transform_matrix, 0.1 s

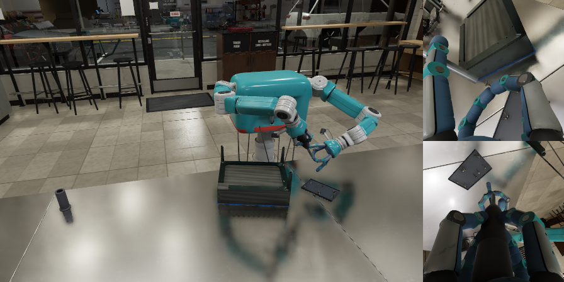R 524 -27 276, -27 55 -79, -57 57 59, 25, tips 0 -19 122, 18 0 122, 0 19 122, -19 0 122. L 480 58 145, -4 -86 -50, -100 1 7, 0, tips 0 4 110, 78 0 121, 0 -6 111, -75 0 122. Base. Camera 1484 -544 793, -89 12 -45, 15 99 -3
right matrix: -0.778 -0.566 -0.273 0.524 -0.609 0.574 0.547 -0.027 -0.153 0.592 -0.791 0.276; gripper: 0.025; thumb: 0.000 -0.019 0.122; index: 0.018 0.000 0.122; middle: 0.000 0.019 0.122; ring: -0.019 0.000 0.122
left matrix: 0.051 -0.998 -0.042 0.480 -0.502 0.010 -0.865 0.058 0.863 0.065 -0.500 0.145; gripper: 0.000; thumb: 0.000 0.004 0.110; index: 0.078 0.000 0.121; middle: 0.000 -0.006 0.111; ring: -0.075 0.000 0.122
base: 0.000 0.000 0.000

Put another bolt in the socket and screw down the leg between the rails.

right matrix: -0.778 -0.566 -0.273 0.524 -0.609 0.574 0.547 -0.027 -0.153 0.592 -0.791 0.277; gripper: 0.010; thumb: -0.002 0.007 0.106; index: -0.011 -0.004 0.103; middle: -0.008 -0.014 0.098; ring: 0.017 -0.003 0.095
left matrix: 0.072 -0.995 -0.063 0.482 -0.502 0.019 -0.865 0.055 0.862 0.094 -0.499 0.150; thumb: 0.000 0.000 0.108; middle: 0.000 0.001 0.106; ring: -0.075 0.000 0.121
